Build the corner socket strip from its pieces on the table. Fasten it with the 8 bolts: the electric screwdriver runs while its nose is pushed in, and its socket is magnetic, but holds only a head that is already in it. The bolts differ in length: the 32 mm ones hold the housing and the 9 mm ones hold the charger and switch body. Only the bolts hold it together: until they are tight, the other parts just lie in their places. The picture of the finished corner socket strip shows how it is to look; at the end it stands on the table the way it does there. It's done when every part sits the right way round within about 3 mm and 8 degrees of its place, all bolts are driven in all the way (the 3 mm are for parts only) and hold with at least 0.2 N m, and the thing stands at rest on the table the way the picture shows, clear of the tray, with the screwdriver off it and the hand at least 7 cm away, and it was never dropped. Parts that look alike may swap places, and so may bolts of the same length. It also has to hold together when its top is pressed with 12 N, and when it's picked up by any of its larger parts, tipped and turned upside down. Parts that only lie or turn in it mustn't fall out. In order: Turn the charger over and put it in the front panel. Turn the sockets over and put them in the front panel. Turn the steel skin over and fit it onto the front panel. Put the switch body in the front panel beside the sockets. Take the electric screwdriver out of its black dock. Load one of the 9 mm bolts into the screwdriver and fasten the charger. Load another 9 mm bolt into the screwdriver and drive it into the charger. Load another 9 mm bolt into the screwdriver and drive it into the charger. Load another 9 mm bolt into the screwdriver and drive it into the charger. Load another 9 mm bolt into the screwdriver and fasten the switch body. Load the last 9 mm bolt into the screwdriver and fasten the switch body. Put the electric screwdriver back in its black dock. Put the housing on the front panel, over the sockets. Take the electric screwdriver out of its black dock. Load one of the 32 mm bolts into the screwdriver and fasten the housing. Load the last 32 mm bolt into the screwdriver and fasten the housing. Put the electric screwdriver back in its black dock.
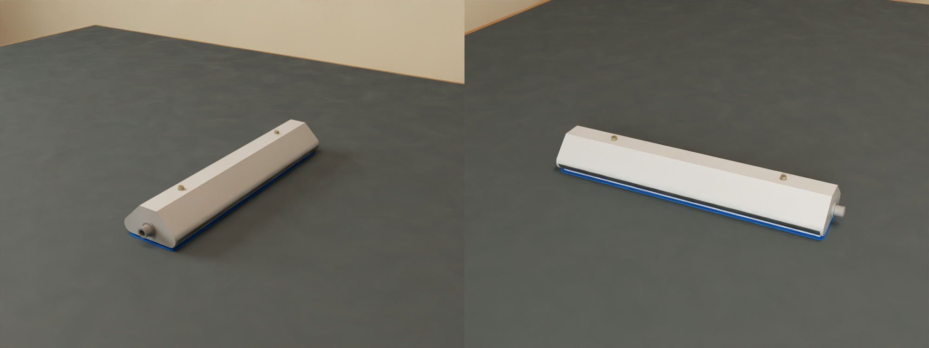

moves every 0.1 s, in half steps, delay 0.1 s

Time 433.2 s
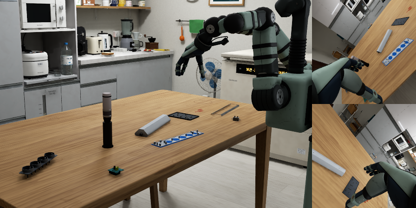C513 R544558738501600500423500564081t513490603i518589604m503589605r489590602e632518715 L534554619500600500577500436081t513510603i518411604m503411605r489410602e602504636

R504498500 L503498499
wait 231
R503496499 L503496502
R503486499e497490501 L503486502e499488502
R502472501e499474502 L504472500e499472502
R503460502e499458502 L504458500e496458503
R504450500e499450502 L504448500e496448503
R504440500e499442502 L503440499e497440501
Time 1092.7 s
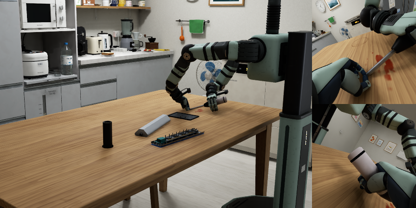C513 R587634805518581444464452420000t513542600i518542603m504530597r491536598e625559848 L549640821544589492481500402000t514465590i516455591m505462553r491464547e545548757

Rr500500501
Lt501499500i501503498
Lt500499500i500501500
R499496497r500498499 Lt500501500i500499500
Rr500497498 Lm500500499
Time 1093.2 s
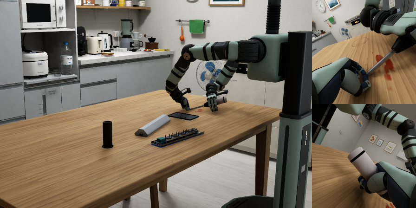C513 R587634805518581444464452420000t513542600i518542603m504530597r490537600e625559848 L549640821544589492481500402000t514465589i516454591m505462554r491464548e545548757

Lt500502500i500499500
Rr500499499 Lt500503501i500498500
Rr500500501
R500496500
R503496499 Lt501503502i500499501
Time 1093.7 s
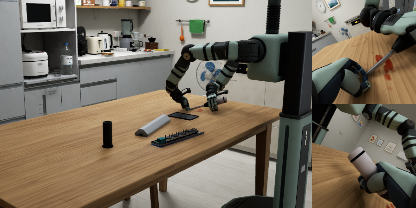C513 R587634805518581444464452420000t513541600i518542603m504530597r490537599e625559848 L550640821544589492481500402000t513466588i516453591m505462553r491464548e545548757

R505496498r501497499 Lt502504502
R511496497m500499499r501496498
R515496494
R520496493 Lt502503502
R523496492r501498499 Li499499501
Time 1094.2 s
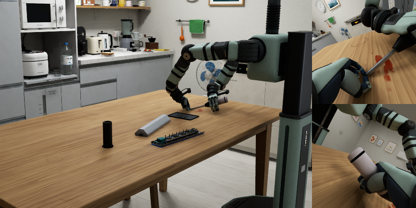C513 R589634805518581444464452420000t512541600i518542603m504530597r490536599e625558848 L550640821545589492481500402000t514468589i516452591m505462553r491464548e545548757

R522496494
hold
R506498497 Lt500501501
Lt499501501
Rr500498498
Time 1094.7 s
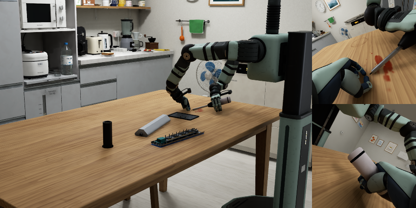C513 R593634803518580444464452420000t512542599i518542603m504530597r491536599e624555848 L550640821545589492481501402000t515469590i515452591m505462553r491464548e545548757

Lt499500501
Rr500498499
Rr500500501 Lt498500501
hold
Rr501499500 Lt498500500
Rr501497499
Rr501497498 Lt498500500
Rm500499500
Lt498499500
hold
Rm500498499r500499499
Lt498499500i500501500
hold
Rr500500501
hold
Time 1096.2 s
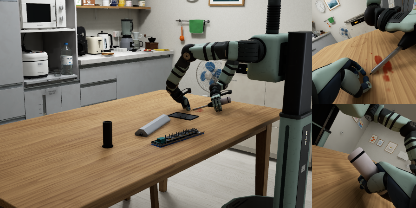C513 R593634803518580444464452420000t512542600i518542603m504530598r491536598e624555848 L550640820545589492481500402000t514469590i515452592m505462553r491464548e545548757

Lt498499500
Rr500497499
hold
hold
Rr501498499
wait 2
R500492500 L501502498i501500499
R500474500 L497496501
R497456494501502498500 L492486502t498499500
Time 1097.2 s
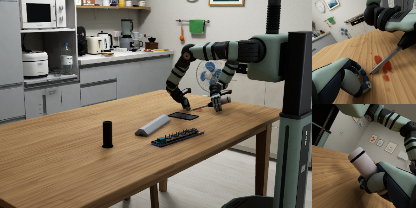C513 R593634803518580443464452420000t512541600i518542603m504530598r491536599e624555848 L550640820545589491481500402000t514468590i516452591m505462553r491464548e545548757

R490446481501510489500 L487476502i500500501
R484442468499520481500 L487468499500498500500t501501500i499499501m500501504r500501503
R477438464498524476500 L485462494501494503500t502502501m500500505r500501504
R472434464496526475500 L485456487501490503500m500500505r500501505
R468436464495526476500 L485452482501486503500m500500505r500501504
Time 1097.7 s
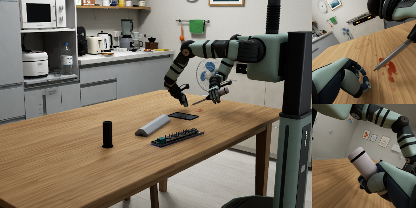C513 R588619797522577440446458427000t512541600i518542603m504530598r491536599e621540847 L546633820544589493484500401000t514469590i515451592m505463557r491465551e544543756

R466440463492526477500 L487450479500486504500m500500502r500501503
R462440465490526476500 L489450475500486504500m500500502
R462440470489526478500 L491450475500484504500m500500502
R460440473488526480500 L492452470500484504500r500500501
R459442475487526479500m500498498 L492454466500486504500
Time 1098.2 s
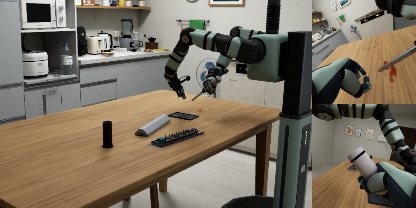C513 R579605788523567430424467444000t512542600i518542603m504530598r491536599e621528845 L543621815542591498496500400000t514469591i515451592m505463561r491466555e542527750

R456446476486526481500 L489458462501486503500
R456448476483526481500 L488464461499484502500t500502500i499498500
R457452478482528483500m500499499 L488468456498484503500
R459458484482528483500 L487474454500486504500i500499500
R462462486481526485500 L484480450500486504500
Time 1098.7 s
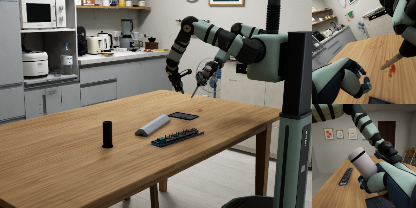C513 R566589781514550415407477471000t512542599i518542603m504530597r491536599e622523844 L539611804538592504512500401002t514471591i515450592m505463562r491466556e543513740

R463466488480526487500 L484486447498486503500
R462470490479526488500 L485492446498486503500
R464472494478528490500 L485498446500484504500
R467474498477528492500 L484502447498484503500
R469478498476526493500 L485502448498486503500
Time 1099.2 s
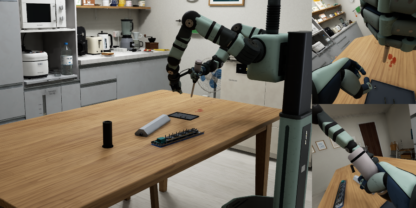C513 R555581778498531405401486498000t512542599i518542603m504530597r491536599e622524845 L534609790534594509525500403002t514471591i515450592m505463562r491466556e543507729

R472482500475526495500 L484502450498486503500
R475484504477528496500r500498498 L485502453498486503500
R481488505476528498500 L488500456498488503500
R486492508476526498500r500498499 L489500462498490503500
R490498510478524499500r500500501 L493500468499490502500
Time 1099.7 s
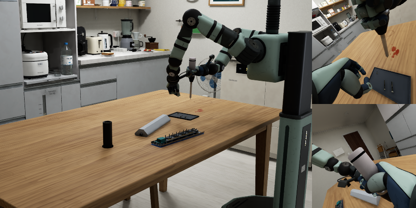C513 R546577778475509404403494524000t512542599i518542603m504530597r490536598e622531847 L529610778531595512537499407002t514471591i515450592m505463562r491466556e543505721

R493504508483520502500 L494500474499492502500
R497518501490512501500 L496500479499494502500
R499524497r501497499 L497500485499496502500
R502514497
Rr501497498 L502498497
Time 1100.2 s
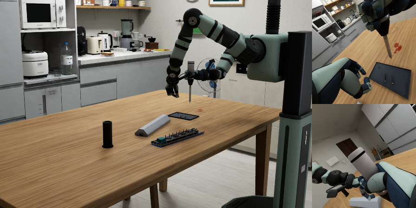C513 R544580779464498407407497536000t512542599i518542603m504530597r490537600e622541847 L527610772528595513543499409002t514471591i515450592m505463562r491466556e544504716

hold
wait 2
Rr500499499 B499502500
B494507500
B487514500
B479522500
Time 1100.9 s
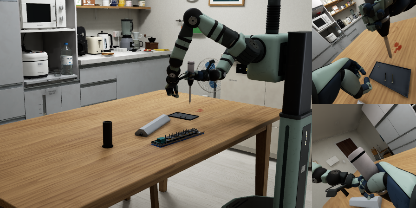C513 R544580779464498407407497536000t512542599i518542603m504530597r491536598e621541846 L527610771528595512542499409002t514471591i515450592m505463562r491466556e544504715

Rr500499500 B472530500
B466537500
B461542500
B457546500
B455549500
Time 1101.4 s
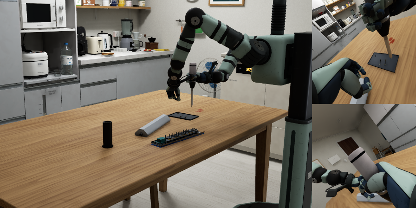C513 R545580755464499407407497536000t512542599i518542603m504530597r490537599e622541823 L528610748528595513543499409002t514471591i515450592m505463562r491466556e544504692

B454550500
B453550500
B454549500
B457546500
B461542500
